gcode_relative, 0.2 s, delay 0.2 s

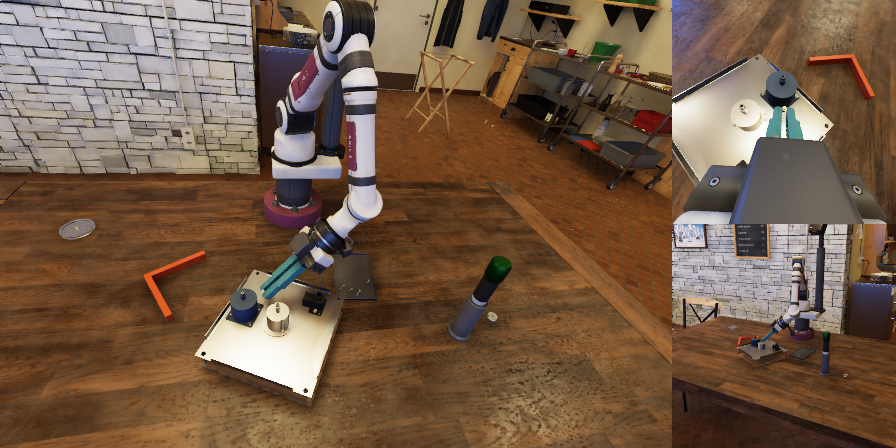R 363 -74 845, 18 -70 -69, -96 -29 4, 6. Camera 755 -66 1329, -75 20 -62, 17 98 11

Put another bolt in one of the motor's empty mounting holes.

G91 G1 X0.9 Y-0.6 Z-2.3 A-0.3 B-0.1 C-0.2 S0.4
